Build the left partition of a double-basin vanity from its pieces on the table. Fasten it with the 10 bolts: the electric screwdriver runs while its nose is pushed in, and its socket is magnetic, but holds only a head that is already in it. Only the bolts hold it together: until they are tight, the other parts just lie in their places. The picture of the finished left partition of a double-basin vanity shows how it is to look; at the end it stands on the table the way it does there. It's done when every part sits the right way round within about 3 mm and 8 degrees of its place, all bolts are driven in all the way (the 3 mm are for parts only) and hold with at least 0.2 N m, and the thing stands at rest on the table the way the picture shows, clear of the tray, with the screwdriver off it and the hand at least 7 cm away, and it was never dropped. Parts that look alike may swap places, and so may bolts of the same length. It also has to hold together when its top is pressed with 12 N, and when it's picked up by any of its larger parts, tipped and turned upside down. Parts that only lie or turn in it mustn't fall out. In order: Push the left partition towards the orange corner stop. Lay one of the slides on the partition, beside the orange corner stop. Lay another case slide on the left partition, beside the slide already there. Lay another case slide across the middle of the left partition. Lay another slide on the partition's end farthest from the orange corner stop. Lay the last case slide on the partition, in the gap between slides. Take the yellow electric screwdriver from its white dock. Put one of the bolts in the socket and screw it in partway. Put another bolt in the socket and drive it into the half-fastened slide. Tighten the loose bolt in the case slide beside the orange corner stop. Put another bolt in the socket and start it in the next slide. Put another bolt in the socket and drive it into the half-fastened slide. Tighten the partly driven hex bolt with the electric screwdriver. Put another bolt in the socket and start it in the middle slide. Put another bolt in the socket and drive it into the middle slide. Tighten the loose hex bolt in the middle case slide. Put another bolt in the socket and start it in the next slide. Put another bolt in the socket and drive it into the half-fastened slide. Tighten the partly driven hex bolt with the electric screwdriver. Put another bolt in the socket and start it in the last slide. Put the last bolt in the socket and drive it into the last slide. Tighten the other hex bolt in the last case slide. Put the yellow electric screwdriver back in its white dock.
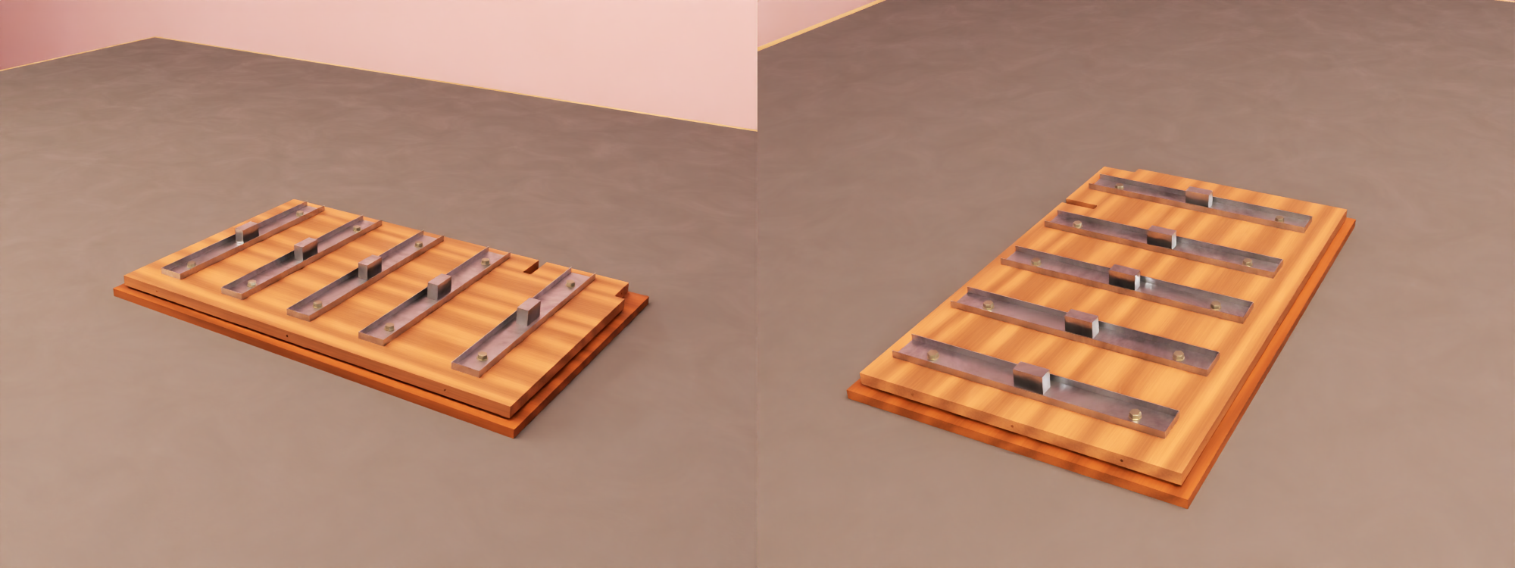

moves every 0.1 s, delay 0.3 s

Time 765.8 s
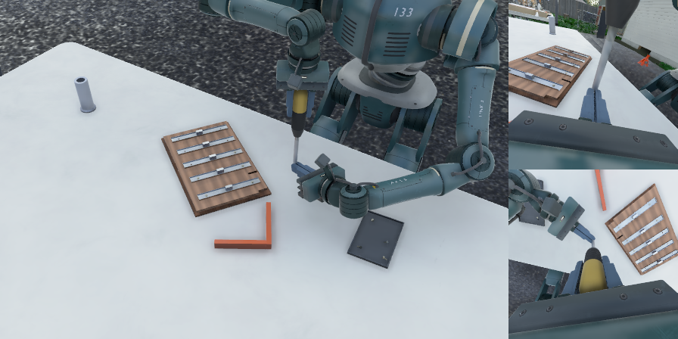C544 R527676482500600502400500504032e479630538 L528717481447527581584500555001e627696462

hold
hold
hold
hold
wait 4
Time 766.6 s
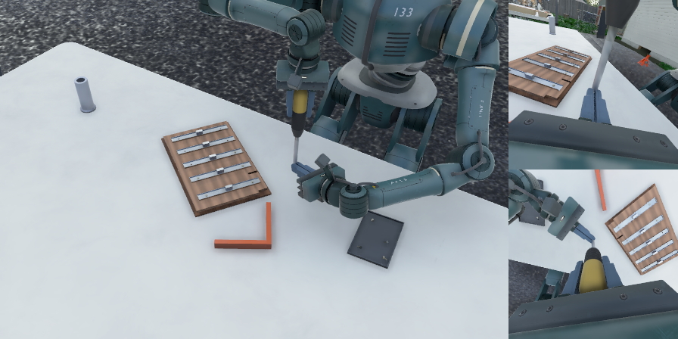C544 R527676482500600502400500504032e479630538 L528717481447527581584500555001e627696462

hold
hold
hold
hold
